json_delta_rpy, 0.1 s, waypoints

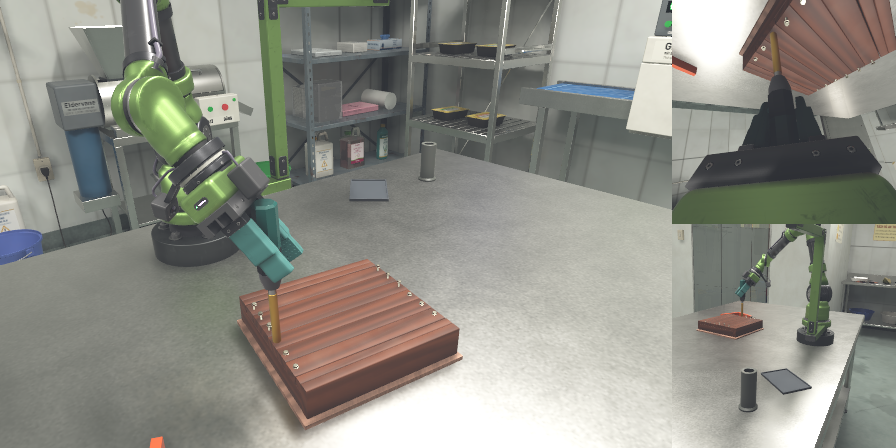R 424 -61 169, 47 41 -78, -65 76 0, 33. Camera 847 -312 432, -72 56 -41, 62 78 -2

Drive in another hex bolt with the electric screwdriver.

{"arm": {"position": {"x": -0.2, "y": -0.5, "z": -3.8}, "rotation": {"roll": -0.1, "pitch": 0.0, "yaw": -0.8}, "grip": 0.00}}
